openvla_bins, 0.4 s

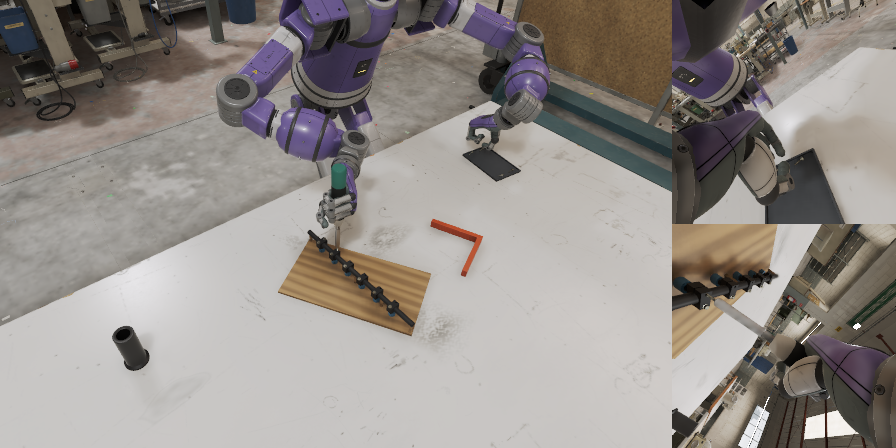R -46 -15 957, -77 46 -44, 64 56 -53, 0, tips 35 64 103, 20 37 68, 5 37 68, -9 34 61. L 438 -236 1424, -2 71 71, 61 57 -55, 2, tips 17 -34 106, 18 -60 108, 6 -44 74, -10 -40 66. Base. Camera 1596, 1 -72 -69

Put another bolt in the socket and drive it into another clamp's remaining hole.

128 131 130 128 128 128 0 128 128 128 128 128 128 128 128 128 128 128 128 128 128 128 128 128 128 5 128 128 128 128 128 128 128 128 128 128 128 128 128 128 128
